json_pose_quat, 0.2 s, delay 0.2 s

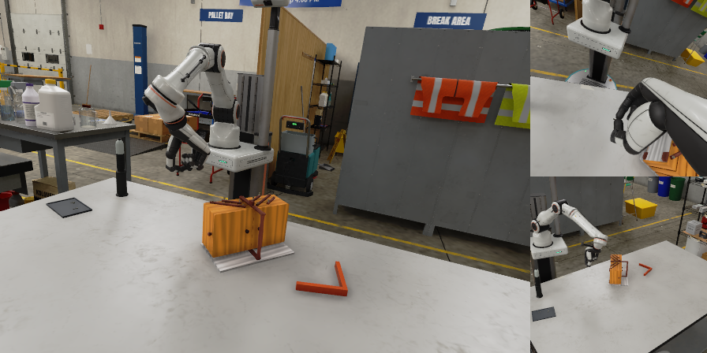R 552 235 189, 9 -25 -96, -98 14 -13, 0, tips 24 56 155, 26 77 157, 9 62 101, -14 58 90, -30 56 81. Base. Camera 1211 992 503, -81 -51 -30, -56 82 10
{"arm": {"position": [0.552, 0.235, 0.189], "rotation": [0.049, 0.645, -0.752, 0.125], "gripper": 0.000, "thumb": [0.024, 0.056, 0.155], "index": [0.026, 0.077, 0.157], "middle": [0.009, 0.062, 0.101], "ring": [-0.014, 0.058, 0.090], "little": [-0.030, 0.056, 0.081]}, "base": [0.000, 0.000, 0.000]}

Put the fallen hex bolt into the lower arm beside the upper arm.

{"arm": {"position": [0.552, 0.236, 0.189], "rotation": [0.050, 0.645, -0.752, 0.127], "thumb": [0.024, 0.057, 0.155], "index": [0.026, 0.076, 0.156], "ring": [-0.014, 0.057, 0.090]}, "base": [0.002, -0.007, -0.001]}
